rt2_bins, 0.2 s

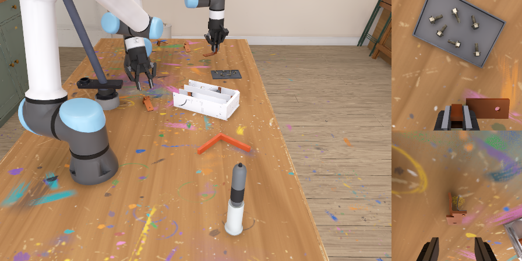R 167 7 856, 21 -40 -89, 89 46 0, 42. L 478 416 875, 0 1 -100, -86 -51 -1, 12. Camera 396 -1185 1437, -1 83 -56, 100 1 0

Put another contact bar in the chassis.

0 128 126 121 126 128 130 128 119 92 131 128 127 102 254
